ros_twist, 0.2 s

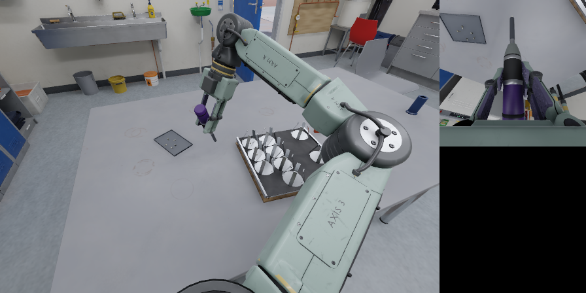R 716 19 204, -17 34 -93, -70 -71 -13, 32. Base. Camera 240 -3 538, 74 -3 -67, -4 -100 0

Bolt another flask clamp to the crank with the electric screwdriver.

twist: {linear: {x: -0.018, y: -0.152, z: 0.058}, angular: {x: 0.20, y: 0.39, z: -0.55}}
gripper: {position: 0.020}
cmd_vel: {linear: {x: 0.000, y: 0.000}, angular: {z: 0.00}}
